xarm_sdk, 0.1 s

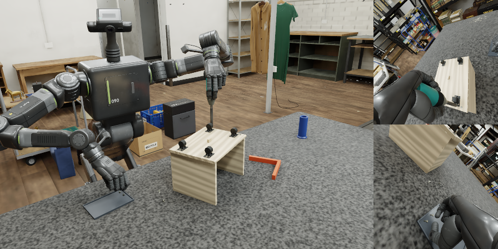R 442 -203 23, 0 0 -100, 85 52 0, 2, tips 18 34 106, 18 60 108, 7 43 74, -10 40 66, -21 39 60. L 491 195 309, 1 -1 -100, -87 50 -1, 28, tips 15 -20 124, 23 -64 125, 6 -64 125, -10 -43 57, -22 -42 51. Base. Camera 1324 -484 600, -78 52 -35, 57 82 -4
right.set_servo_cartesian([441.7, -202.7, 23.2, 179.9, -0.2, 121.5])
right.set_gripper_position(18)
right.move_thumb(17.5, 34.4, 106.2)
right.move_index(18.1, 59.5, 107.9)
right.move_middle(6.7, 43.3, 74.0)
right.move_ring(-9.7, 40.3, 65.7)
right.move_little(-21.2, 39.4, 59.6)
left.set_servo_cartesian([490.6, 195.1, 308.8, -179.4, -0.1, -120.0])
left.set_gripper_position(252)
left.move_thumb(14.5, -20.4, 124.1)
left.move_index(23.2, -63.6, 124.9)
left.move_middle(5.5, -64.2, 125.2)
left.move_ring(-10.3, -42.8, 56.7)
left.move_little(-21.8, -41.6, 51.0)
base.move(0.0, 0.0, 0.0)

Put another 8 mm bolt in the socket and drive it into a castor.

right.set_servo_cartesian([441.5, -202.6, 23.3, 179.8, -0.2, 121.5])
right.set_gripper_position(17)
right.move_thumb(17.6, 34.4, 106.7)
right.move_index(17.8, 59.2, 107.8)
right.move_middle(6.6, 43.8, 73.3)
right.move_ring(-9.8, 40.8, 65.2)
right.move_little(-20.9, 39.5, 59.7)
left.set_servo_cartesian([489.7, 197.9, 314.7, -179.4, -0.1, -120.1])
left.set_gripper_position(123)
left.move_thumb(15.0, -44.5, 118.0)
left.move_index(21.6, -51.1, 120.2)
left.move_middle(5.4, -51.9, 119.9)
left.move_ring(-10.2, -42.6, 55.8)
left.move_little(-21.5, -41.7, 51.0)
base.move(0.0, 0.1, 0.0)
